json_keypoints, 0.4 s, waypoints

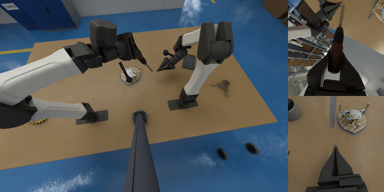R 296 -170 81, -16 72 -68, 93 34 14, 1. L 276 -33 258, 64 -66 -39, 50 74 -44, 34. Camera -103 -9 621, 38 -6 -92, -15 -99 0
{"right": {"points": [315.5, -256.2, 162.0, 286.1, -173.8, 79.2, 306.0, -166.5, 82.2]}, "left": {"points": [198.7, 46.0, 305.1, 289.4, -13.1, 246.6, 262.0, -53.7, 270.4]}}

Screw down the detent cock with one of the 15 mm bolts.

{"right": {"points": [301.8, -240.5, 158.5, 270.8, -148.4, 87.5, 290.5, -145.0, 86.1]}, "left": {"points": [198.7, 46.0, 305.1, 286.9, -16.8, 248.8, 264.5, -50.0, 268.3]}}
